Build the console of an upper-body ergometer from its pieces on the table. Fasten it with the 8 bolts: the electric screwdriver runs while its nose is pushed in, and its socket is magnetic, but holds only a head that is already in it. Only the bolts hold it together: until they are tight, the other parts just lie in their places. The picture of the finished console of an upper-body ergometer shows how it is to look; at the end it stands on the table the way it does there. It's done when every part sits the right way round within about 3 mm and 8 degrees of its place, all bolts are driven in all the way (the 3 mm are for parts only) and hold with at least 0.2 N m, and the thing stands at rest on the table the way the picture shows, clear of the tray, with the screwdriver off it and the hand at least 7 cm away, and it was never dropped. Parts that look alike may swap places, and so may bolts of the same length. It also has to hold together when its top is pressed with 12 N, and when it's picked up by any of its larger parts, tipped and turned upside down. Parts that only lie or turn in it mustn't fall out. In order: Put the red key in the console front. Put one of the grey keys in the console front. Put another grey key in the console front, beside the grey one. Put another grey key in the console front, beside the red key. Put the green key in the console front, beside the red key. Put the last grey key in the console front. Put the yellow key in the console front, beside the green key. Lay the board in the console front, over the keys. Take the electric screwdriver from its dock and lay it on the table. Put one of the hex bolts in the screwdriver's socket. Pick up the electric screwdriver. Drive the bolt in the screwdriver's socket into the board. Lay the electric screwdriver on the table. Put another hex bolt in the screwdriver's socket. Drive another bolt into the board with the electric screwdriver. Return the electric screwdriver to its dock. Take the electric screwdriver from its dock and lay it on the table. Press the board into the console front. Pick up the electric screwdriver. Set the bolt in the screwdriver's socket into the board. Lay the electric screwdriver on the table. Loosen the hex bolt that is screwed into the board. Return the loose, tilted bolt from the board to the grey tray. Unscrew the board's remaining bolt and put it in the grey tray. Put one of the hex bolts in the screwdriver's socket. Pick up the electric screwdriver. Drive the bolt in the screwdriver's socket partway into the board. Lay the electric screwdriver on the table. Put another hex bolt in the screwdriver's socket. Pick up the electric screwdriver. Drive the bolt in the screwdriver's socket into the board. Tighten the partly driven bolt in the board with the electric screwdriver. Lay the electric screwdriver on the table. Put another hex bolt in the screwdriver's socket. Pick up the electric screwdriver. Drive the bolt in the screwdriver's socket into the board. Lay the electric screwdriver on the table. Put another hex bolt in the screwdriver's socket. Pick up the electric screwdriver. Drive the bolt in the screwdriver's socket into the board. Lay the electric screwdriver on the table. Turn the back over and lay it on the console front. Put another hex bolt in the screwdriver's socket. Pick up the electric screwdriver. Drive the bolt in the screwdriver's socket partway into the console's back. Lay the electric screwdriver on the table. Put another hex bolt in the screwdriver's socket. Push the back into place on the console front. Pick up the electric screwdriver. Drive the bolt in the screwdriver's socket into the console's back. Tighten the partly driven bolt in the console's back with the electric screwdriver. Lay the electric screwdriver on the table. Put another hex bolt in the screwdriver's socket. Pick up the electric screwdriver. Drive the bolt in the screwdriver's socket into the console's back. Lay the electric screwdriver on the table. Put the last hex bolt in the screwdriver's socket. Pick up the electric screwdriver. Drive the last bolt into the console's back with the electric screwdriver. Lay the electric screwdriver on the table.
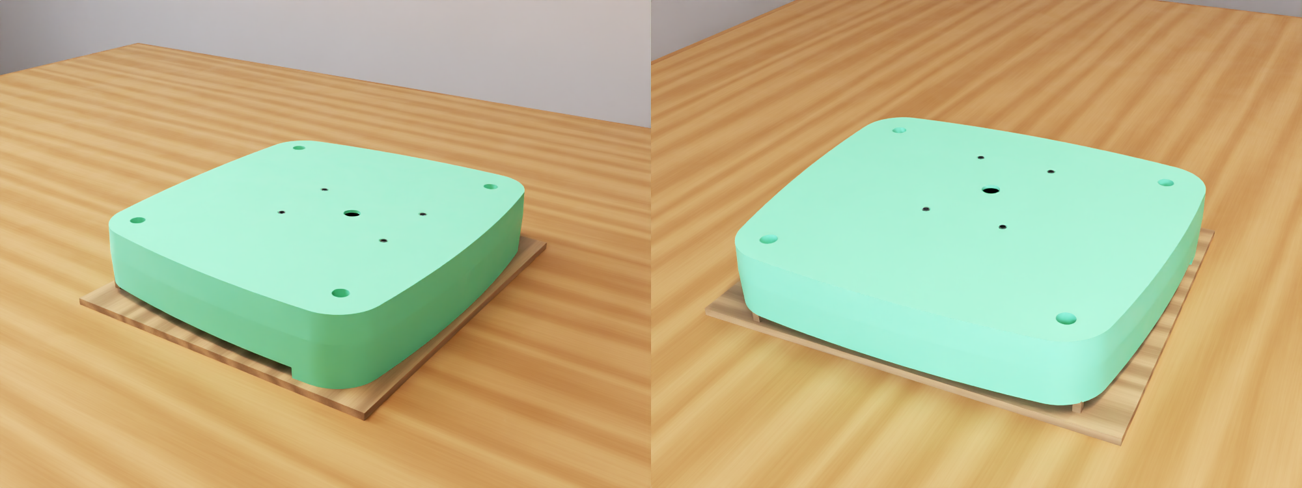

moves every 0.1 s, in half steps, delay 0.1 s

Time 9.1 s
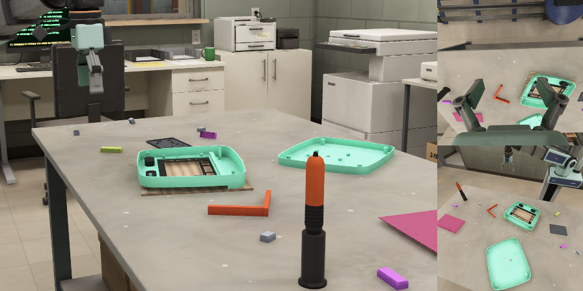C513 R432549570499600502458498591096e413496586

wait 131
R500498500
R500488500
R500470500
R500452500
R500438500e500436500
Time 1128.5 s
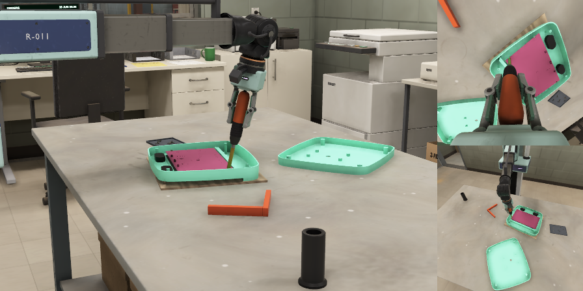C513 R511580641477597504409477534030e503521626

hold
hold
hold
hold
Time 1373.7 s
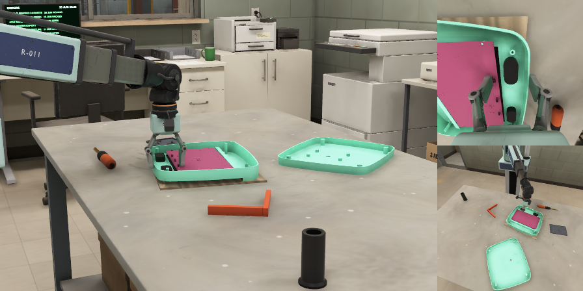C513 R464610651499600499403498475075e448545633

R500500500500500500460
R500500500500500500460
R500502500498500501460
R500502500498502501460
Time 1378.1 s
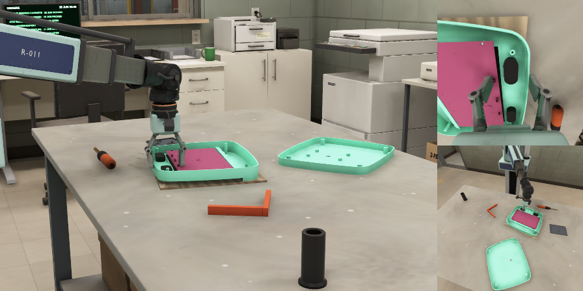C513 R464610651499600499403498475068e448545633

hold
hold
hold
hold
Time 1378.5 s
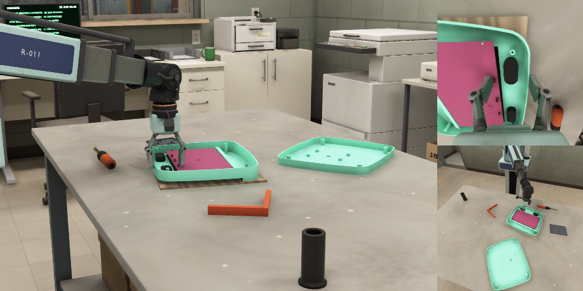C513 R464610651499600499403499475068e448545633

hold
hold
R500502500498500501514
R500502500498500501510
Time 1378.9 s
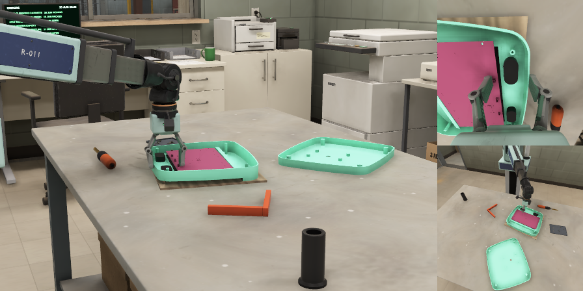C513 R464610651499600499403499475068e448545633

hold
R500500500500502500500
hold
hold
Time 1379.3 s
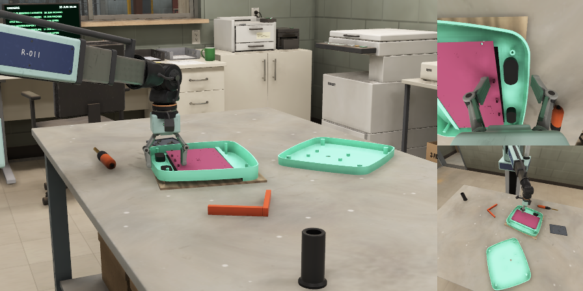C513 R464610651499600498403498475078e448546633

hold
R500500500500500500460
R500500500500500500460
R500500500500500500460
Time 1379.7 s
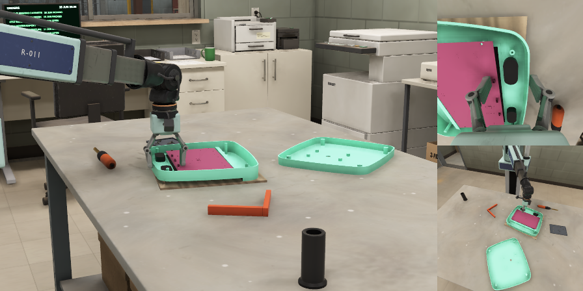C513 R464610651499600498403498475069e448545633

R500500500500500500460
R500500500500500500460
hold
hold
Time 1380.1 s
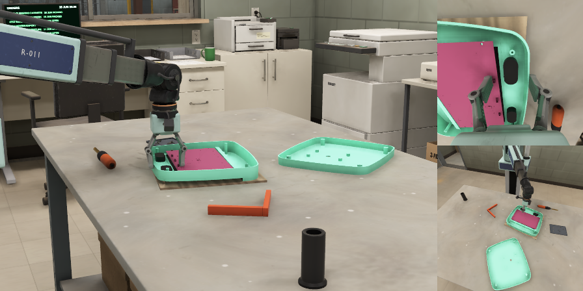C513 R464610651499600498403498475069e448545633

hold
hold
hold
hold
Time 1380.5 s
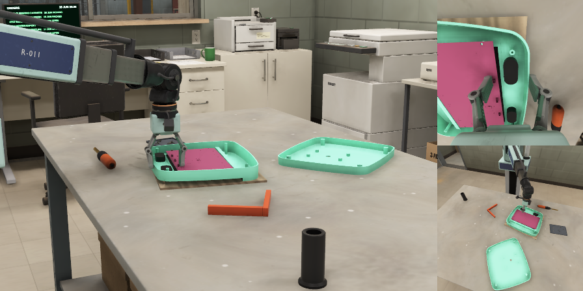C513 R464610651499600498403498475069e448545633

hold
hold
hold
hold
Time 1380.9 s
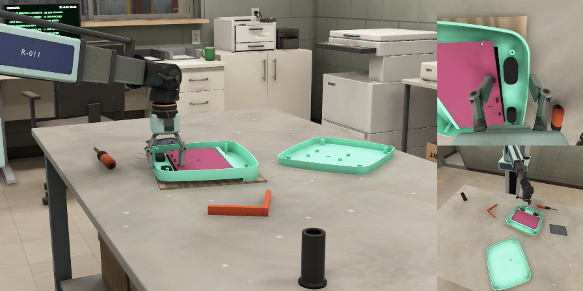C513 R464610651499600498403498475069e448545633

hold
hold
hold
hold
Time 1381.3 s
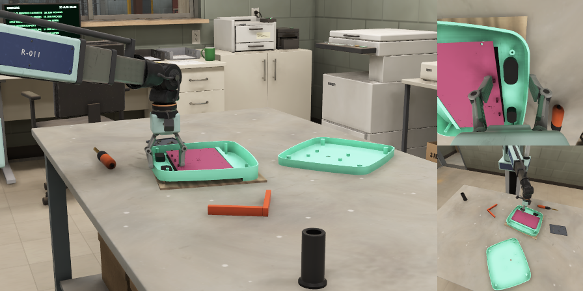C513 R464610651499600498403498475068e448545633

hold
hold
hold
hold
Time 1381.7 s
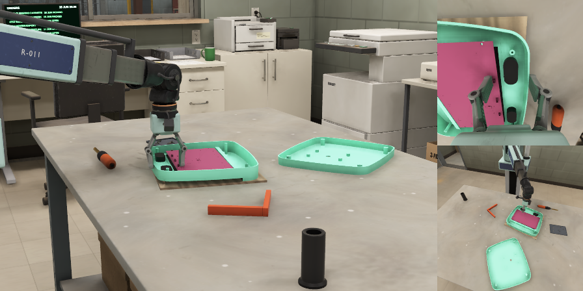C513 R464610651499600498403498475068e448545633

hold
hold
hold
hold
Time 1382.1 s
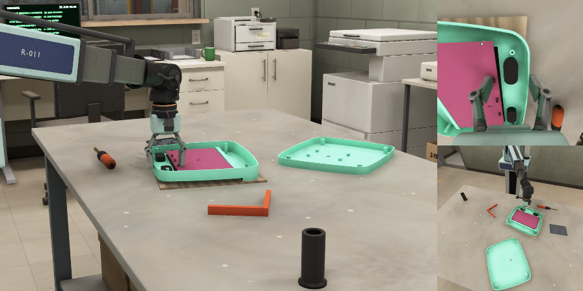C513 R464610651499600498403498475068e448545633

hold
hold
hold
hold
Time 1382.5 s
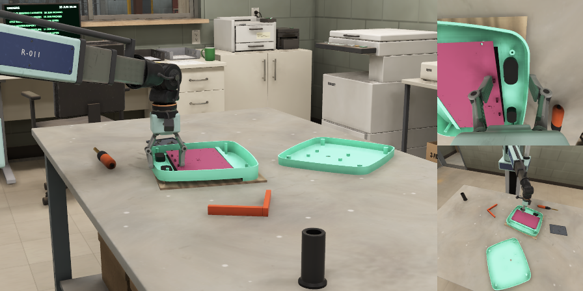C513 R464610651499600498403498475068e448545633

hold
hold
hold
hold
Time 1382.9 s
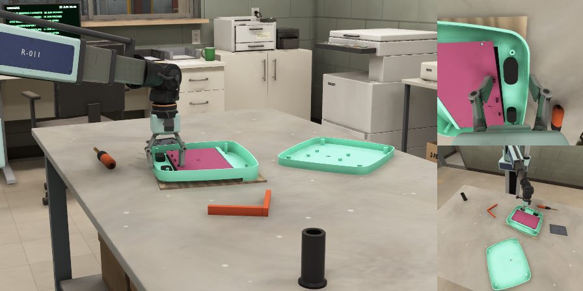C513 R464610651499600498403498475068e448545633

hold
hold
hold
hold
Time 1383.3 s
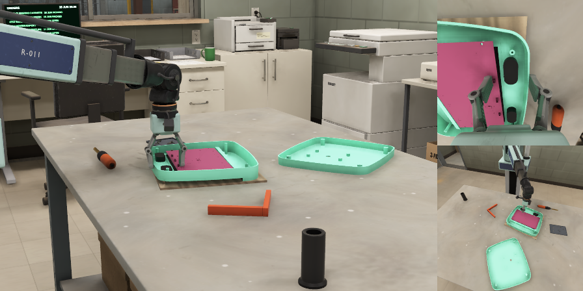C513 R464610651499600498403498475068e448545633

hold
hold
hold
hold
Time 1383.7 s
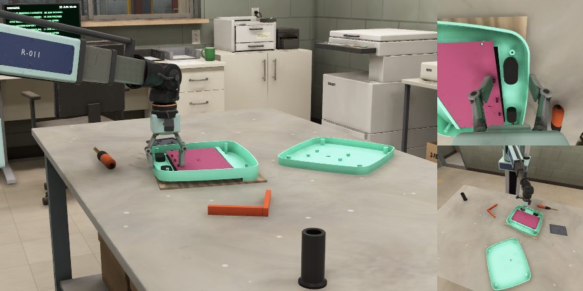C513 R464610651499600498403498475068e448545633

hold
hold
hold
hold
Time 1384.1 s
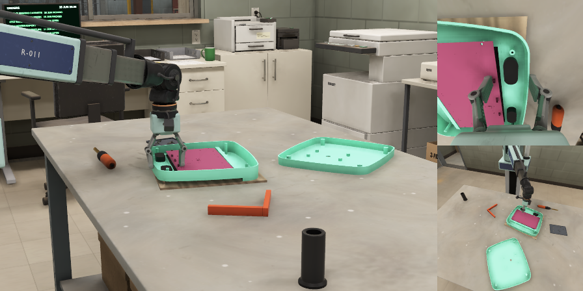C513 R464610651499600498403498475068e448545633

hold
hold
hold
hold
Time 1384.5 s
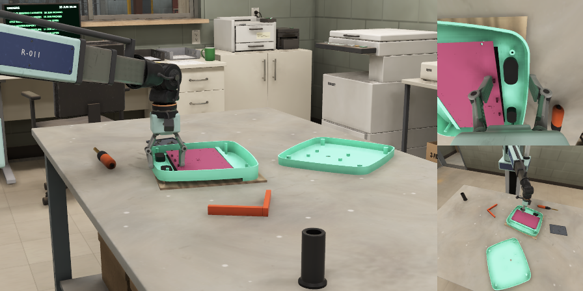C513 R464610651499600498403498475068e448545633

hold
hold
hold
hold
